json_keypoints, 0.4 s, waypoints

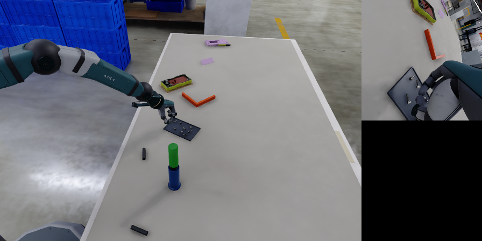R 523 -574 808, -20 -31 -93, 92 -39 -7, 0, tips 18 37 106, 19 54 108, 7 45 63. Base. Camera -297 -730 1551, 74 10 -66, 14 -99 0
{"arm": {"points": [546.9, -536.9, 920.1, 514.0, -570.0, 809.1, 532.4, -577.8, 807.8], "thumb": [17.7, 36.5, 106.4], "index": [19.2, 53.9, 107.7], "middle": [6.8, 44.7, 62.8]}, "base": [0.0, 0.0, 0.000]}

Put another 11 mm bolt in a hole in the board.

{"arm": {"points": [538.0, -542.2, 1007.3, 504.6, -567.9, 894.6, 522.4, -576.7, 893.0], "thumb": [17.8, 38.5, 105.4], "index": [19.9, 51.1, 105.7], "middle": [6.8, 44.7, 64.9]}}
